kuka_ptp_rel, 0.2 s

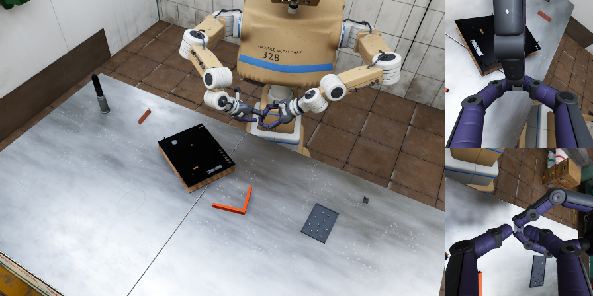R joints 107 17 -108 63 -67 64 60, 408 -80 265, -41 60 -69, 17 79 58, 13, tips 0 -16 144, 0 13 144. L joints 104 16 -105 89 -29 29 -159, 402 -66 258, -13 -75 -64, -91 -17 38, 2, tips 0 9 145, 0 -10 145. Torso joints 477. Base. Camera 1446 -32 1270, -65 -12 -75, -17 98 0

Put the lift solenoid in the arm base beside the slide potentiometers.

R: PTP_REL {A1 -0.93, A2 0.48, A3 1.57, A4 1.28, A5 0.03, A6 -1.75, A7 0.89}
R: GRIP(21.4)
R: SET_thumb({thumb_x 0.0, thumb_y -9.7, thumb_z 4.1})
R: SET_index({index_x 0.0, index_y 15.4, index_z 6.5})
L: GRIP(0.0)
